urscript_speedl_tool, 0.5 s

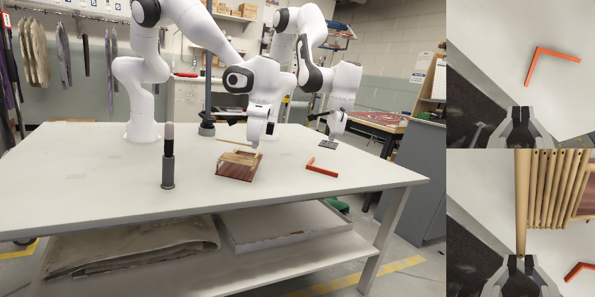R 138 254 794, 1 100 1, 29 -1 96, 10. L 454 235 912, 0 100 0, 29 0 96, 1. Camera 406, 3 33 94, 100 -10 0

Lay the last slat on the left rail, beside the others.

speedl(in_tool([-0.031, 0.018, 0.081, 0.00, 0.00, 0.00]), a=5) # right
rq_move(231) # right
speedl(in_tool([0.000, 0.000, 0.000, 0.00, 0.00, 0.00]), a=5) # left
rq_move(237) # left
